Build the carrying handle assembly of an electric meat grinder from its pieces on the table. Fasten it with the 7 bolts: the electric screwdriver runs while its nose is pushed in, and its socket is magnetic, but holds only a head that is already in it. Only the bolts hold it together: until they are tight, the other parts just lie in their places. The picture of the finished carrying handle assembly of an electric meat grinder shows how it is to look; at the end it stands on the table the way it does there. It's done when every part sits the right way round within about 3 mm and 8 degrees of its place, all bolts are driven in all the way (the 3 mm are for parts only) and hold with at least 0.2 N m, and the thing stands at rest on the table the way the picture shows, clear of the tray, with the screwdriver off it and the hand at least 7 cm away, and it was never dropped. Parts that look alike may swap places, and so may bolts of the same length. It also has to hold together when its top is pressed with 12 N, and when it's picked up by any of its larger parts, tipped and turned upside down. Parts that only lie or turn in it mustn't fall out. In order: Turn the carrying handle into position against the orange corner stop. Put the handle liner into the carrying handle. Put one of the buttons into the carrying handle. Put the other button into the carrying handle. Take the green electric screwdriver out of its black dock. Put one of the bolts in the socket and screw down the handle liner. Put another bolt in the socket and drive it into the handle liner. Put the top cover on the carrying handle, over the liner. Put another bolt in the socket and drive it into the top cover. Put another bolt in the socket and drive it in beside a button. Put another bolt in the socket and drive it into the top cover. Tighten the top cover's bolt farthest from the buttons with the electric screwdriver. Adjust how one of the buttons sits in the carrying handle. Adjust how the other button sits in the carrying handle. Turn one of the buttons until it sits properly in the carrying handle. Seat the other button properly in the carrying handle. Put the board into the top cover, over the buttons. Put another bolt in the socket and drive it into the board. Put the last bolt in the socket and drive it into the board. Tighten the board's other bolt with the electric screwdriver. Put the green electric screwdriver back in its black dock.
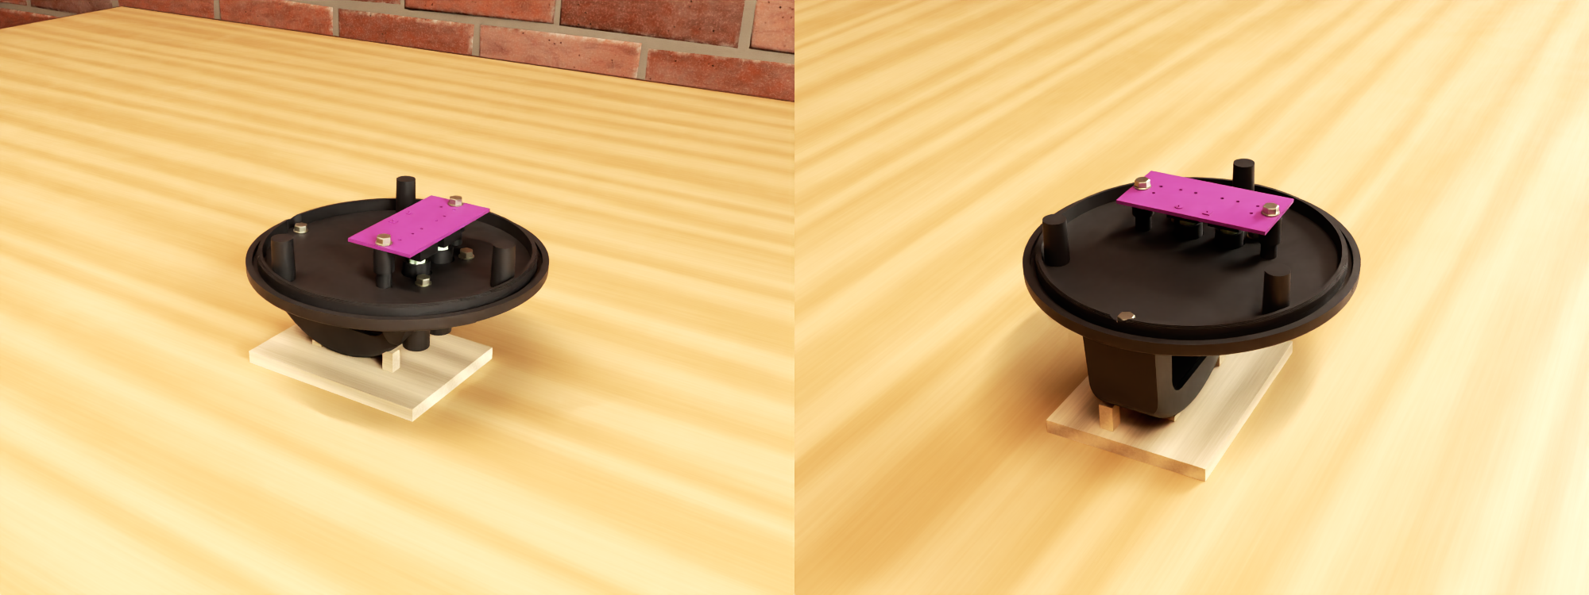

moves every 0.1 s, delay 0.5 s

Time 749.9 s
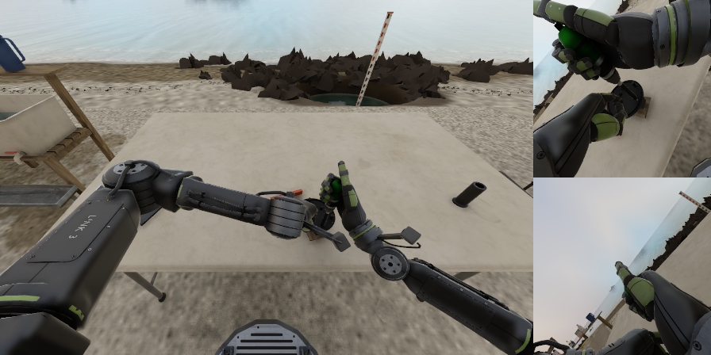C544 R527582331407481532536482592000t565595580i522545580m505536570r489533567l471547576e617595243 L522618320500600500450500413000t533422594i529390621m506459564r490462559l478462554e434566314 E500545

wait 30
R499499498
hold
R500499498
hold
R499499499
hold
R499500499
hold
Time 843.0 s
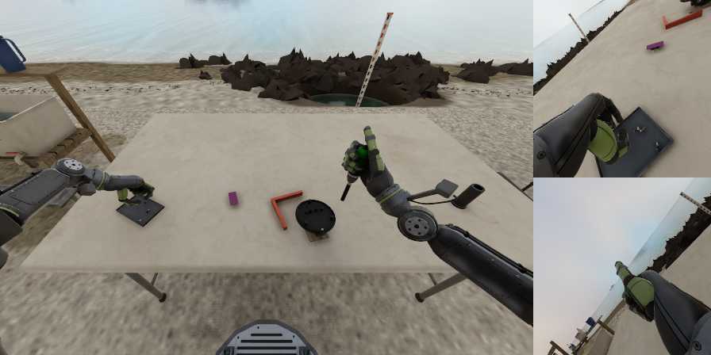C545 R544570343407481531535483592000t565595580i522545580m505535569r489533567l471547575e625589246 L387637356513598488433500426002t518466606i518440607m506457574r490460566l479461560e381571277 E500545

L502510497500505500500
L500507497
L500505498
L501503499
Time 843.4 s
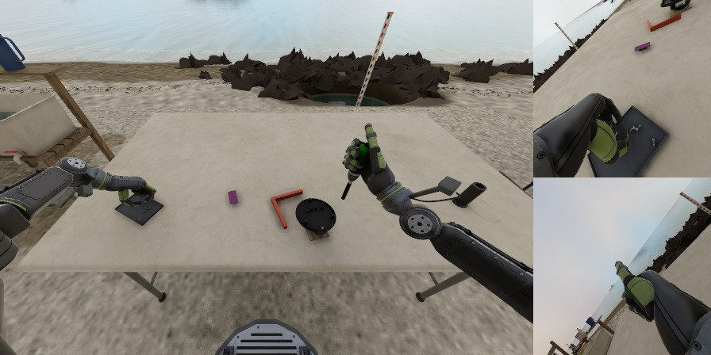C544 R542566345407481532535483592000t565595580i522545580m505535569r489532567l471547575e622587248 L387638356511598486419500441002t518466606i518440607m506457574r490460566l479461560e383570285 E500545

L501502500
hold
Lt500498499i500503499m500500498r500500498l500500498
Lt500497499m500500497r500500497l501500497
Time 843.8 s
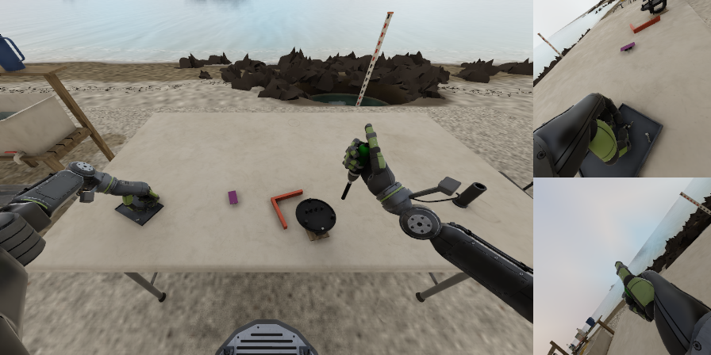C544 R542566345407481532535483592000t565595580i522545580m505535569r489532567l471547575e622587247 L387643355510598485415500447002t518466606i518440607m506457574r490460566l479461560e386573287 E500545

Lm500500497r500500497
Lm500500497r500500497l501499497
Lt500498500i500502500m500500497r500500497
Lt500497499i500503499m500500497r500500497l500500498
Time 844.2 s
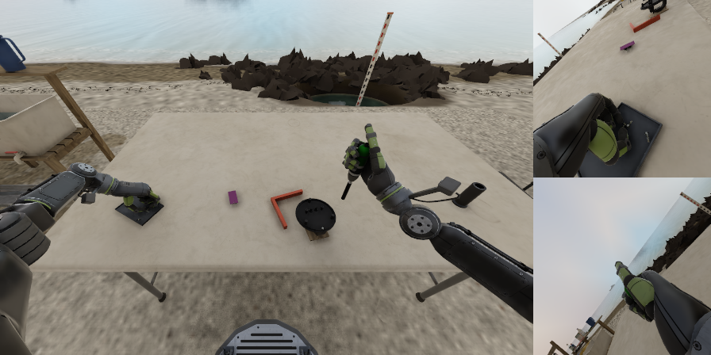C544 R542566345407481532535483592000t565595580i522545580m505535569r489532567l471547575e622587248 L387643356510598485415500447002t518465605i518440607m506457574r490460566l479461560e386573288 E500545

Lt500496499i500503499m500500497r500500497l500500498
Li500503499m500500497l500500498
Li500502500m500500497r500499497l500499498
Lt500498500i500503500m500500497l500499498
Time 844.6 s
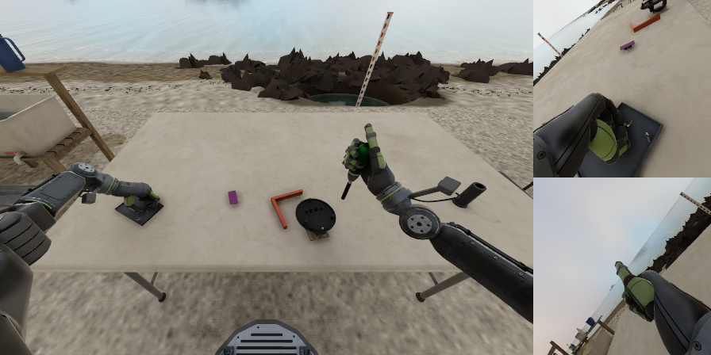C544 R542566345407481532535483592000t565595580i522545580m505535569r489532567l471547575e622587248 L387643356510598485415500447000t518463604i519443606m507457570r490460562l479460556e386573287 E500545

Lt500497500m500499498
Lr499499499l500499499
Lt500496499i500503499m500499499
Li501504499m500499499r500499499l500499499
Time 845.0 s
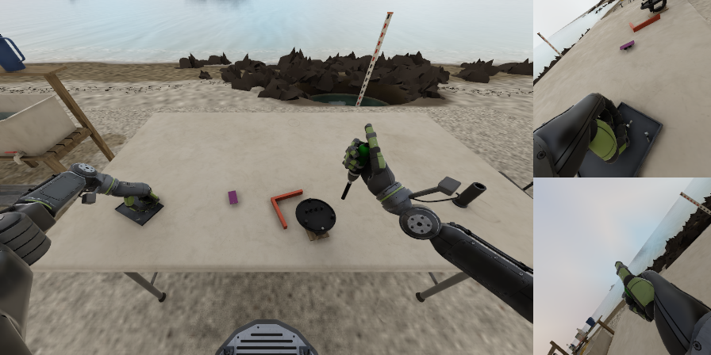C544 R542566345407481532535483592000t565595580i522545580m505535569r489532567l471547575e622587248 L387643355510598485415500447000t518460604i519446605m507457566r490460559l479460553e386573287 E500545

L500499499r500498499
L500498499
L500496499t500496498i500504498
L500493499t500495498i500505498
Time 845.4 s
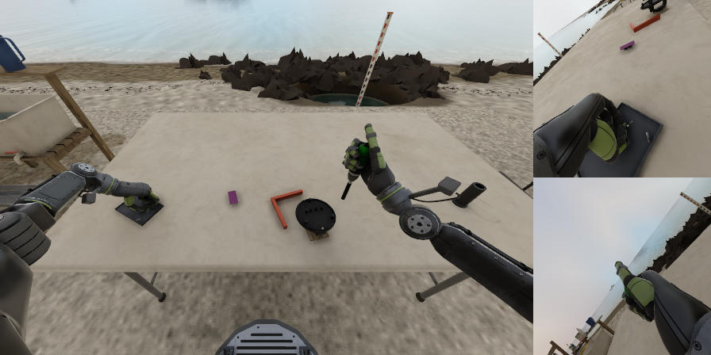C544 R542566345407481532535483592000t565595580i522545580m505535569r489532567l471547575e622587248 L387643356510598485415500447000t518460604i519446606m507456564r490459557l479459551e386573287 E500545

L500490500t501495498
L500489499
L500492499
L500496499
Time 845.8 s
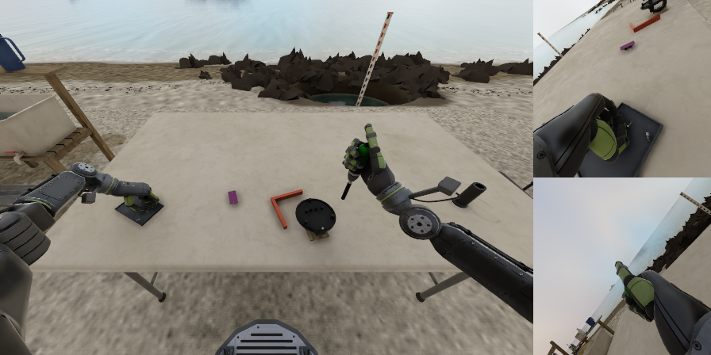C544 R542566345407481532535483592000t565595580i522545580m505535569r489532567l471547575e622587248 L387643355510598485415500447000t518459605i520446607m507455563r490457556l478458551e386573287 E500545

hold
hold
hold
hold
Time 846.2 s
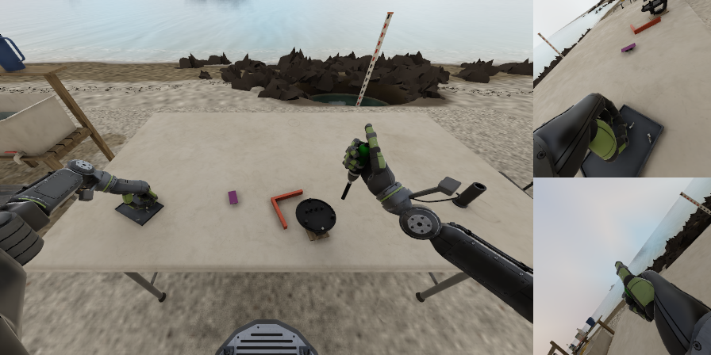C544 R542566345407481532535483592000t565595580i522545580m505535569r489532567l471547575e622587247 L387640355509598485415500447000t518459605i519447607m507455563r490457556l478458551e384571286 E500545

hold
Li501505497
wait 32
R498499500500500500500 L502497499
R494501503499499502500 L504494499500498500500
R486503508498498505500 L510492499500493500500
R474506513497496508500 L519491499500487500500
R465508518497494511500e464536526 L528492499500481500500e479487473
R460510520496493513500 L535493499500476500500
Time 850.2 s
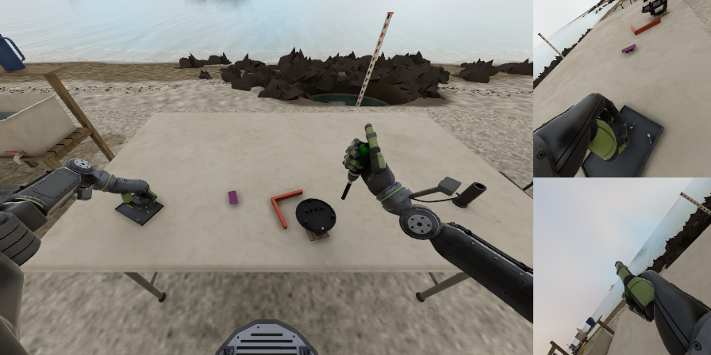C544 R542566345407481532535483592000t565595580i522545580m505535569r489532567l471547575e622587248 L387639355510598485415500447000t518459605i519447607m507455563r490457556l478458551e384571286 E500545

R459510520495493513500 L538494498500474500500
R462509519494494512500 L538495497501474500500
R465508518494494512500 L537495497501475499500
R466508518494494512500 L535495497500476496500
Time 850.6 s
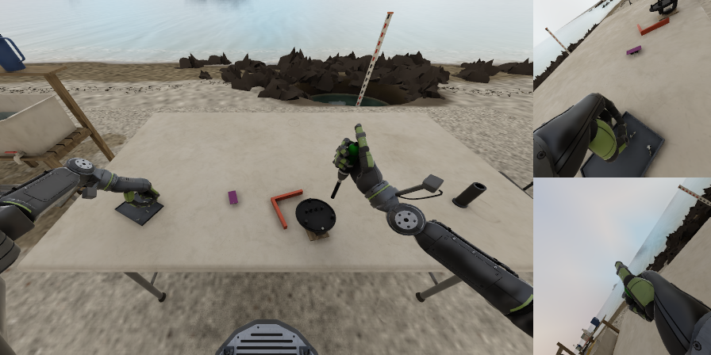C544 R533568349408473528532489594000t565595580i522545580m505535569r489532567l471547575e612599256 L393636356511598486423500436000t518459605i519447607m507455563r490457556l478458551e377567277 E500545

R467508518494495511500 L534495498499477493500
R465508519494494511500 L534496498500477488500
R463507520493494511500 L535496497501477483500
R464507520493494511500 L534497496501477481500e500518493
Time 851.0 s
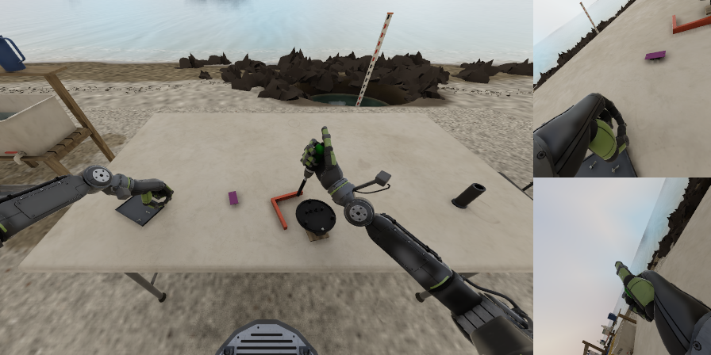C544 R516572358412457522523502597000t565595580i522545580m505535569r489532567l471547575e597608268 L409636355514599491452499412000t518459606i519447607m507455563r490457556l478458551e372563270 E500545

R465508519493494510500 L533497496503477481500e502529489
R469508516493495509500 L533497495505477482500
R474507510494496507500 L532495496507477482500e508539486
R478510505496497505500 L533496496508477482500
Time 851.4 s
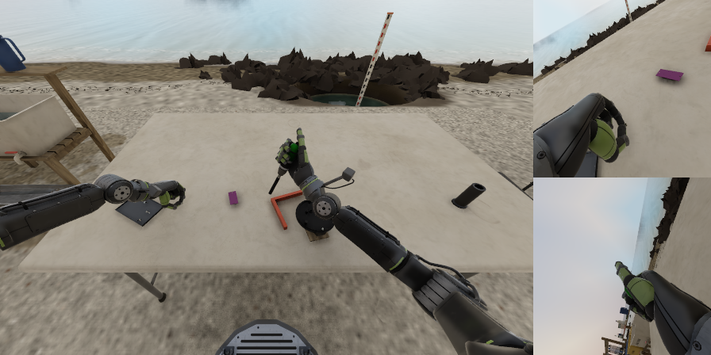C544 R501576366419443518513513598000t565595580i522545580m505535569r489532567l471547575e584608281 L424634355529596498485503401000t518459606i519447607m507455563r490457556l478458551e372563269 E500545

R484511499498499503500 L536497496511476482500
R488513495 L538498496513476482500
R490513493499500500500 L536500496513477485500e541563485
R491510493 L530503496512480488500
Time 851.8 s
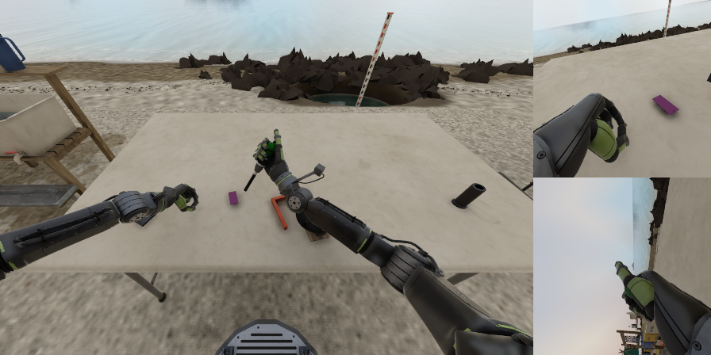C545 R488581372427433517501524597000t565595580i522545580m505535569r489532567l471547575e575607289 L442635352552584517520507402000t518459606i519447607m507455563r490457556l478458551e376579261 E500545

R494508495 L520505498508487492500
R496504496 L511505499504493497500
L505502499502497499500
hold
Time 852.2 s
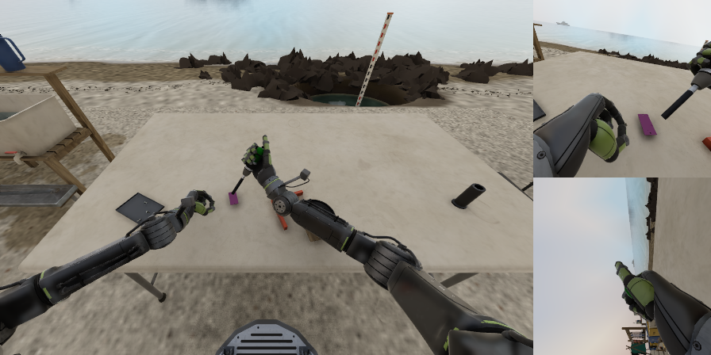C545 R482587372430431518498526596000t565595580i522545580m505535569r489532567l471547575e569609289 L457633352560563548554512417000t518459605i519447607m507455563r490457556l478458551e389604255 E500545

hold
L501499500
hold
hold
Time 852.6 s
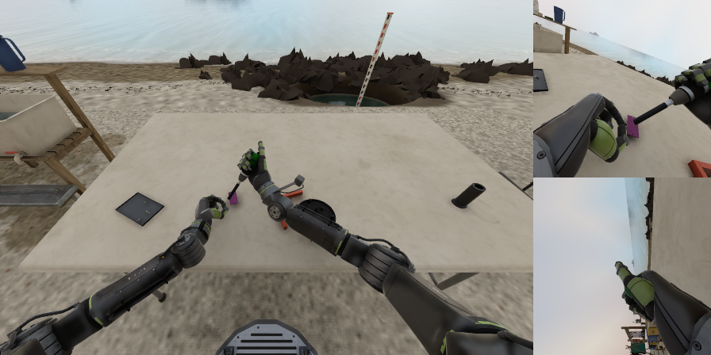C544 R476588372430431518499527596000t565595580i522545580m505535569r489532567l471547575e564608290 L462633354556552564568514428000t518459605i519447607m507455563r490457556l478458551e396612254 E500545

hold
hold
hold
hold
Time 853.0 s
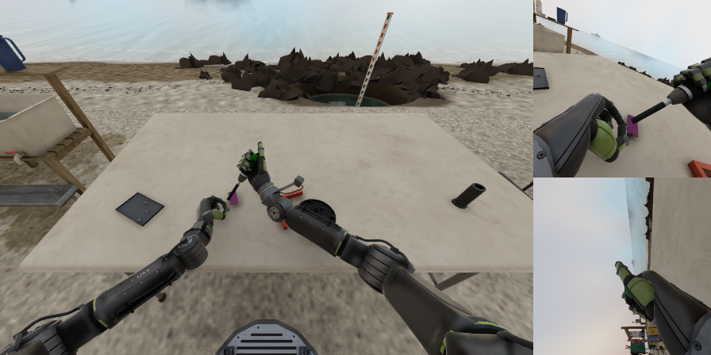C544 R477588372430431518499527596000t565595580i522545580m505535569r489532567l471547575e564608290 L462633354557552564568514428000t518459605i519447607m507455563r490457556l478458551e396612254 E500545

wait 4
R501500497501501501500
R500502496502501502500
R498503496
R497502498
R498502498
R499501498
R499501498
R499500497
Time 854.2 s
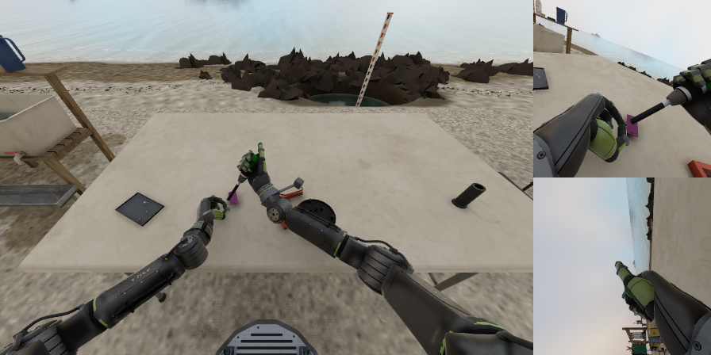C544 R476589371431430518499525597000t565595580i522545580m505535569r489532567l471547575e563609290 L462633354556552564568514428000t518459605i519447607m507455563r490457556l478458551e396612254 E500545

R501500496 L501498499
R502500495
R501499497
R499498499
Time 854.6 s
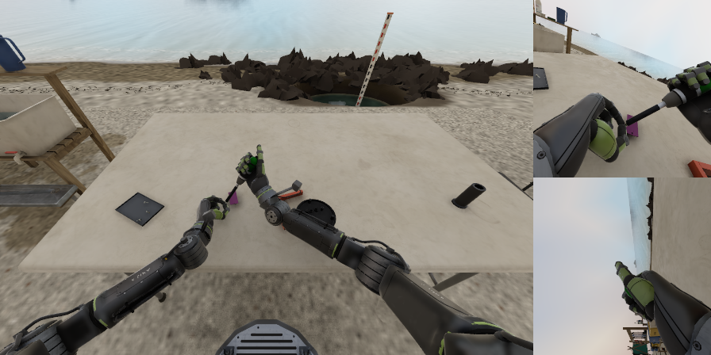C544 R475591371431430518499525597000t565595580i522545580m505535569r489532567l471547575e562609289 L462633354556552564568514428000t518459605i519447607m507455563r490457556l478458551e396612254 E500545

R500498499
R501498497
R500498498
R499498500
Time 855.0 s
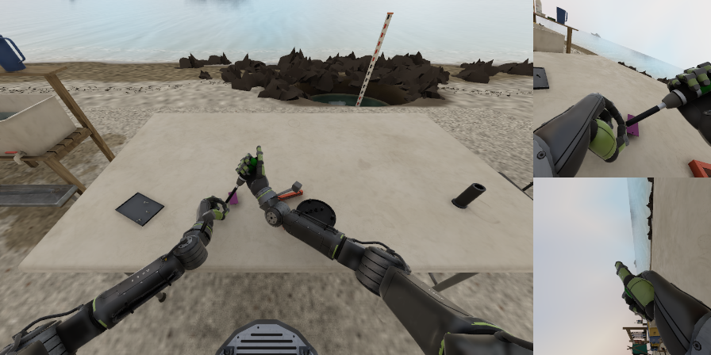C544 R475591370431430517499525597000t565595580i522545580m505535569r489532567l471547575e563609289 L462633354557552564568514428000t518459605i519447607m507455563r490457556l478458551e396612253 E500545

R499499498
R501499496
R501499498
R499498500
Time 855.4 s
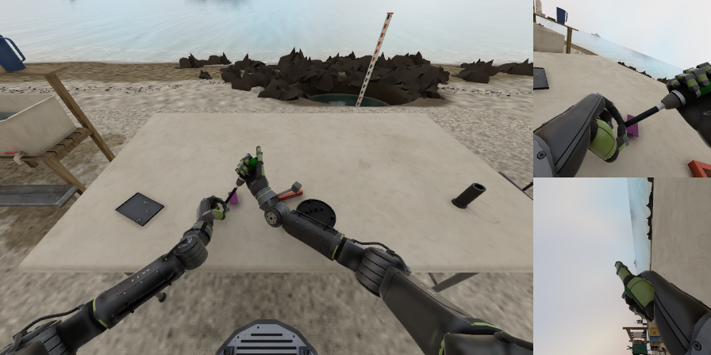C544 R475591369431430517499525597000t565595580i522545580m505535569r489533567l471547575e562610289 L462633354557552564568514428000t518459605i519447607m507455563r490457556l478458551e396612253 E500545

R499498499
R501499497 Lt502496498
R501499498
R499498500
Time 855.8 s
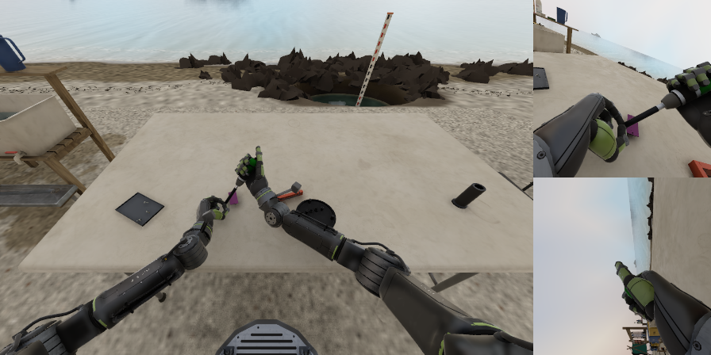C544 R475591369431430517499525597000t565595580i522545580m505535569r489533567l471547575e562610288 L462633354557552564568514428000t518459605i519447607m507455563r490457556l478458551e396612253 E500545

R500498498
R502499496
R501499497
R499499498
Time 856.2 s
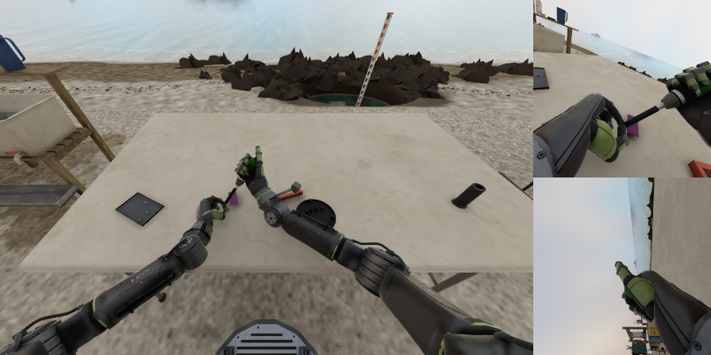C544 R475591369431430517499524597000t565595580i522545580m505535569r489533567l471547575e562610289 L462633354556552564568514428000t518459605i519447607m507455563r490457556l478458551e396612253 E500545

R498500498
R497501497499500501500
R497502496 Li501505496
R497503496
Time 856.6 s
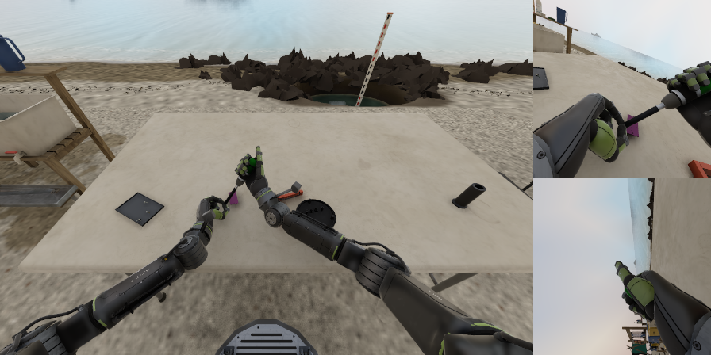C544 R475591369431430517499524597000t565595580i522545580m505535569r489533567l471547575e563610288 L462633354557552564568514428000t518459605i519447607m507455563r490457556l478458551e396612253 E500545

hold
R498502497
R497502496
R497503496
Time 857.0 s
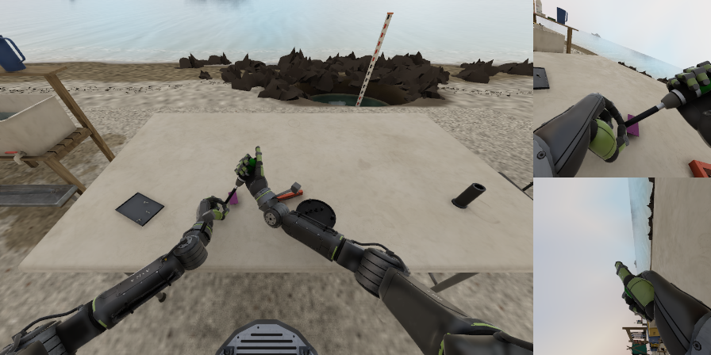C544 R474591369431430517500524597000t565595580i522545580m505535569r489533567l471547575e562610288 L462633354556552564569514429000t518459605i519447607m507455563r490457556l478458551e396612253 E500545

hold
R498503497
hold
R499502497
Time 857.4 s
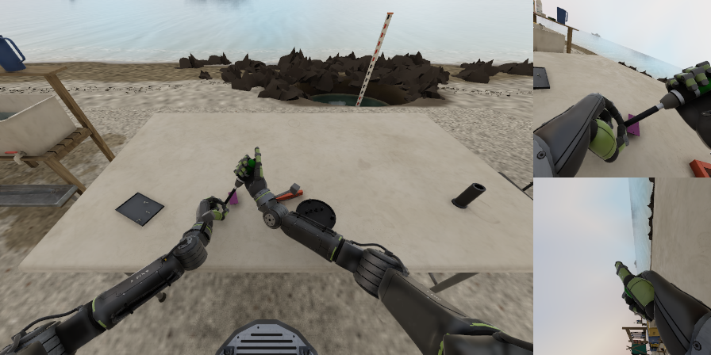C544 R474592368430430517500524597000t565595580i522545580m505535569r489533567l471547575e561610288 L461634353556552564569514429000t517459605i519446607m507455563r490457556l478458551e396612253 E500545

R500500498
R501500500
R502499501
R503499501
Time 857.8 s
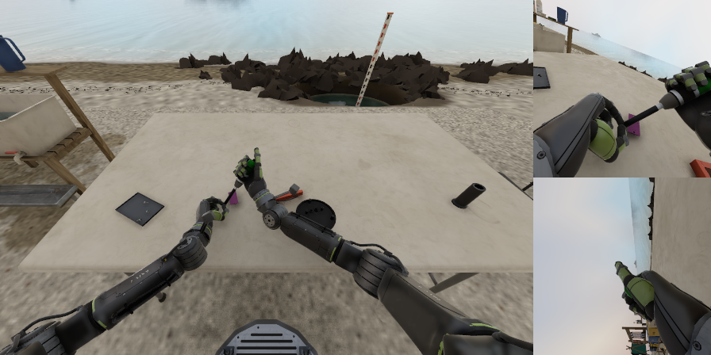C544 R473592368430430517500524597000t565595580i522545580m505535569r489533567l471547575e561610288 L461634353556552564569514429000t517459605i519446607m507455563r490457556l478458551e396612253 E500545

R503498501
R502498500
R502498500
R502498500
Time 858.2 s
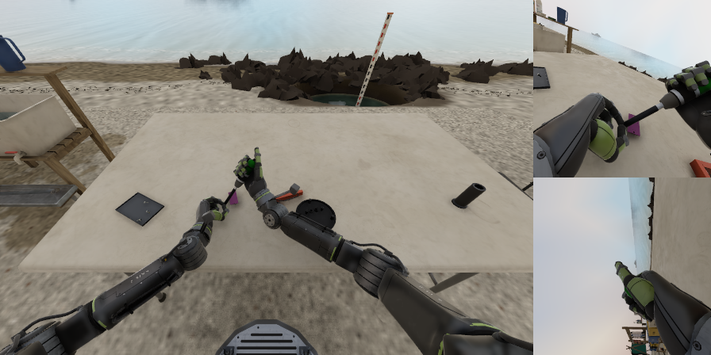C544 R474592369430430517499524597000t565595580i522545580m505535569r489532567l471547575e562610288 L461634353556552564569514429000t517459605i519446607m507455563r490457556l478458551e396612253 E500545

R502498499
hold
hold
hold
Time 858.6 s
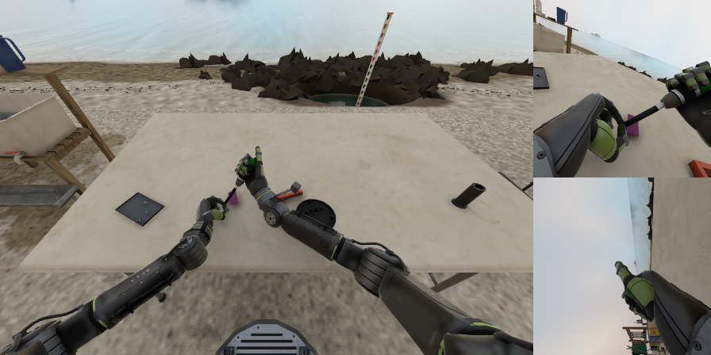C544 R475591370431430517499525597000t565595580i522545580m505535569r489532567l471547575e562610289 L462633354556552564568514428000t518459605i519446607m507455563r490457556l478458551e396612253 E500545

hold
R501498499
R501497499
R502497499
R502497499
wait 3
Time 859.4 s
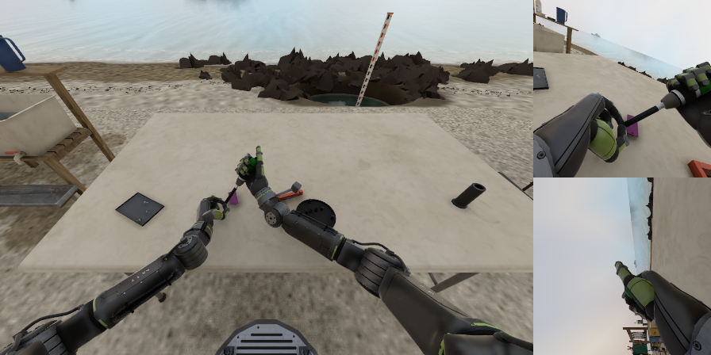C544 R475591370431430518499525597000t565595580i522545580m505535569r489532567l471547575e562610288 L462633354557552564568514428000t518459605i519446607m507455563r490457556l478458551e396612253 E500545

hold
hold
R501497500
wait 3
R501497499
hold
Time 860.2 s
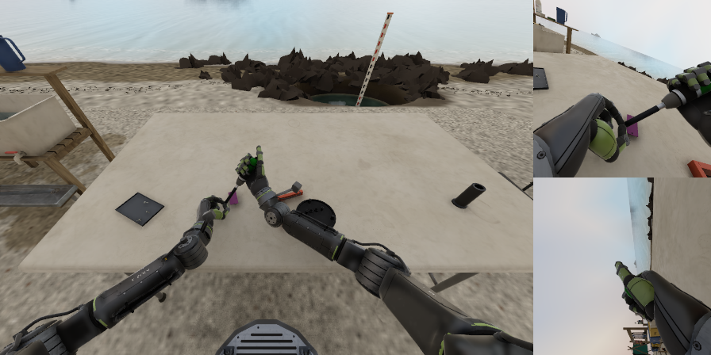C544 R475591370431430518499525597000t565595580i522545580m505535569r489532567l471547575e562610288 L462633354557552564568514428000t519459605i519446607m507455563r490457556l478458551e396612254 E500545

hold
hold
hold
hold
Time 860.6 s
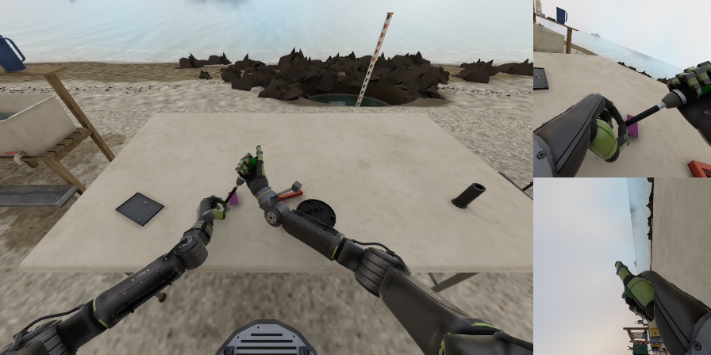C544 R475590370431430518499525597000t565595580i522545580m505535569r489532567l471547575e562610289 L462633354556552564568514428000t519459605i519447607m507455563r490457556l478458551e396612254 E500545

Lt499496498
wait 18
Lt499496498
hold
hold
hold
hold
hold
Lt499497499i501504498
Lt500499499i500501499
Lt500501500i500499500
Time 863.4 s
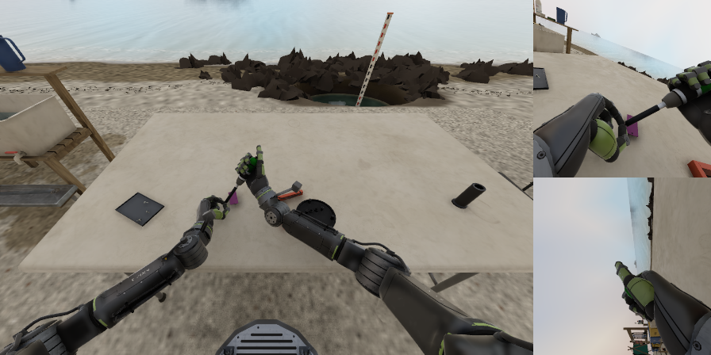C544 R475590370431429518499525597000t565595580i522545580m505535569r489532567l471547575e562610289 L462633354556552564568514428000t519459605i519446607m507455563r490457556l478458551e396612254 E500545

Lt500503500i499497500
L501499499t500506501i499495500
Lt500508501i499492501m500501505r500502504l500502504
Lt499506501m500501506r500501503l500501503
Lm500500506r500502507l501502506
Lm500500506r500501504l500501503
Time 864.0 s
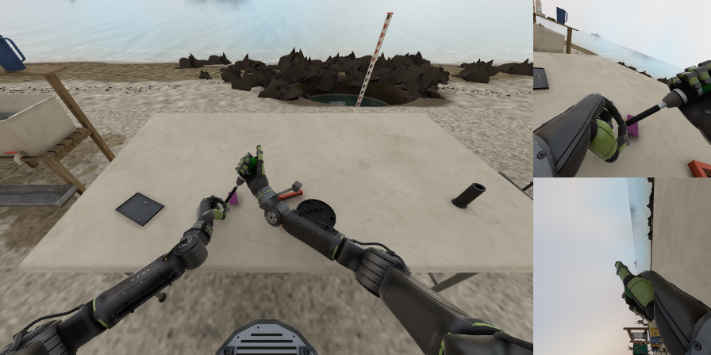C544 R475590370431430518499525597000t565595580i522545580m505535569r489532567l471547575e562610289 L462633354556552564568514428000t519460605i519445607m507455563r490457556l478458551e396612254 E500545

Lm500500505r500500504l500500503
Lt500501500r500500502l500500502
Lr500500502
Lm500500501r500500502
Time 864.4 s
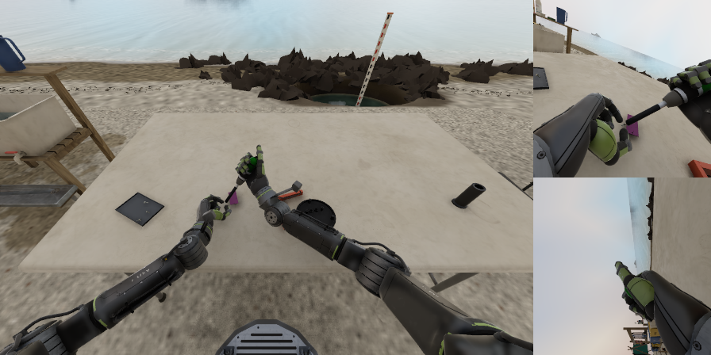C544 R475590370431430518499525597000t565595580i522545580m505535569r489532567l471547575e562610289 L462633354556552564568514428006t518468606i518438608m507456568r490458560l478460554e396612253 E500545

Lr500500502l500500501
Lr500501501
hold
Ll501500501
hold
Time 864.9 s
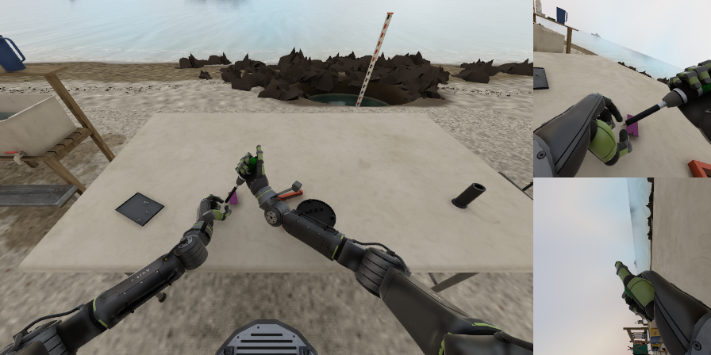C544 R475590370431430518499525597000t565595580i522545580m505535569r489532567l471547575e562610289 L462633354556552564568514428007t518469606i518437608m507456573r490459565l478461558e396612253 E500545

hold
hold
hold
hold
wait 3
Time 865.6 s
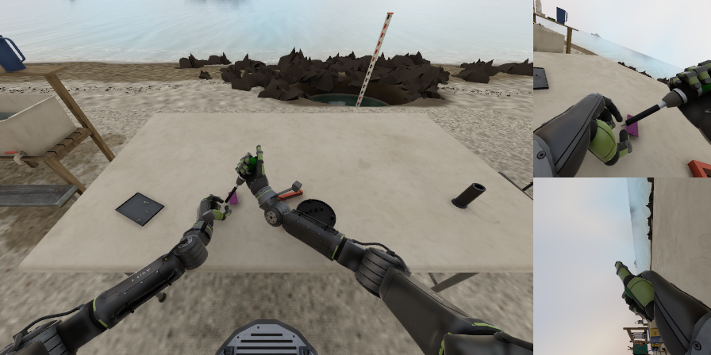C544 R475590370431430518499525597000t565595580i522545580m505535569r489532567l471547575e562610289 L462633354556552564568514428007t518469606i518437608m507456574r490460566l479461560e396612253 E500545

hold
hold
hold
hold
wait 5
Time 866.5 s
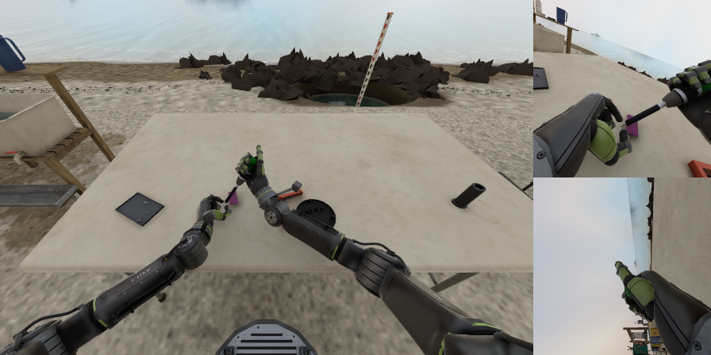C544 R475590370431430518499525597000t565595580i522545580m505535569r489532567l471547575e562610289 L462633354556552564568514428007t518469606i518437608m507456574r490460566l479461560e396612253 E500545

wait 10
R502497500
R503496501
R505493502
R505493501 Le496495505
R503495500 Le491488513
Le488484518
